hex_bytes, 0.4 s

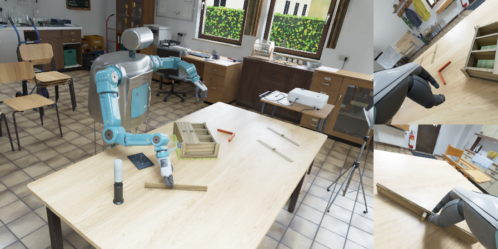R 6 807 1099, 31 95 6, 1 6 -100, 0, tips 15 40 124, 16 55 125, 6 43 71. L 156 623 1854, 0 100 1, -93 0 36, 10, tips 15 -29 124, 16 -64 125, 6 -43 74. Base. Camera 841, 4 40 91, 100 -10 0

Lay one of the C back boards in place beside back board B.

8048CD817D297FE9ABFFF8057F08058008008008008017DC800800800800800800E65800800800800800800800800800800800800
